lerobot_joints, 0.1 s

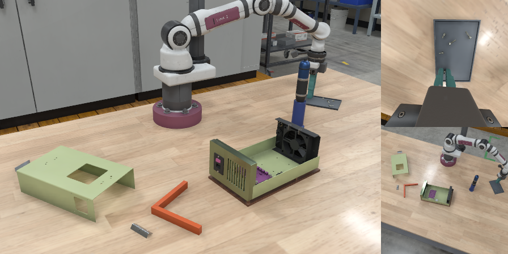R joints -80 68 52 -19 71 31, 95 536 17, -1 -1 -100, 48 -88 0, 6. Camera 1120 -579 583, -78 44 -44, 49 87 0
{"j1.pos": -80.0, "j2.pos": 68.2, "j3.pos": 51.6, "j4.pos": -19.4, "j5.pos": 71.1, "j6.pos": 31.3, "grip.pos": 8}

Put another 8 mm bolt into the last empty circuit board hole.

{"j1.pos": -79.8, "j2.pos": 66.8, "j3.pos": 52.8, "j4.pos": -19.4, "j5.pos": 71.3, "j6.pos": 35.0, "grip.pos": 0}
